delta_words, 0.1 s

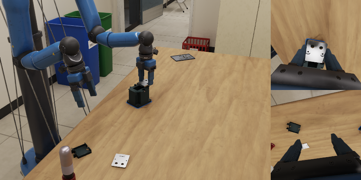R -205 564 1018, 23 97 -8, 36 0 93, 88. L 45 633 1322, 0 100 -1, 69 -1 -73, 55. Base. Camera 737, -1 46 89, 100 2 0

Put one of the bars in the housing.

R right 0 tipaway 0 L left 1 down 5 near 1 tipaway 0 close 10 B500500500
